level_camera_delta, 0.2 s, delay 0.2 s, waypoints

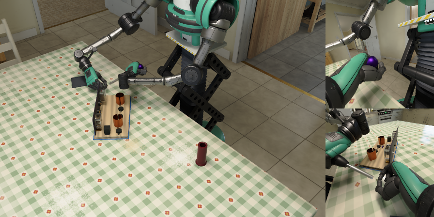R -306 1044 1456, 67 75 4, 6 0 -100, 0, tips 18 39 106, 20 52 108, 7 44 68, -10 41 61, -22 40 55. L -106 984 1499, 47 71 53, 19 50 -84, 0, tips 35 -64 103, 20 -37 69, 5 -36 69, -9 -31 64, -21 -30 63. Base. Camera 1069, 0 63 77, 100 1 0

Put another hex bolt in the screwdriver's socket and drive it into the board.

R500500501500501501500t501505498i501496497m500500497r500501497l500501498 L494506498500499500500t499499500i501491487m500493489r499490490l500490486 B500500500
